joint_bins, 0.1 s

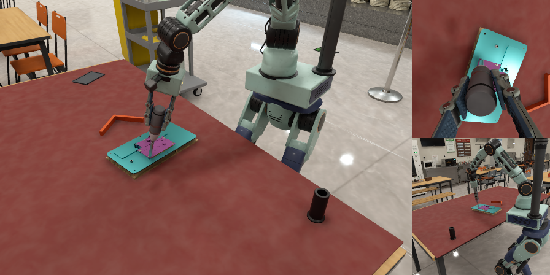R joints -23 35 -38 98 9 45 135, 559 -114 179, 9 -26 -96, 52 -81 27, 36. Torso joints 331. Base. Camera 1084 533 671, -63 -54 -56, -65 76 -1

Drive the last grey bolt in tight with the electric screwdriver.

128 128 128 128 128 128 128 37 128 128 128 128
